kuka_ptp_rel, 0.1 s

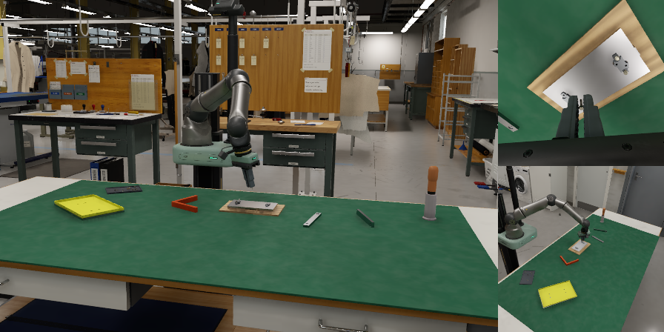R joints -53 61 -38 71 -128 -67 42, 548 391 106, -15 19 -97, -61 -79 -6, 6. Torso joints 533. Base. Camera 2297 805 532, -95 -23 -20, -24 97 1

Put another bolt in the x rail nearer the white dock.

PTP_REL {A1 0.20, A2 1.95, A3 0.45, A4 -3.35, A5 0.37, A6 -1.46, A7 2.70}
GRIP(0.2)
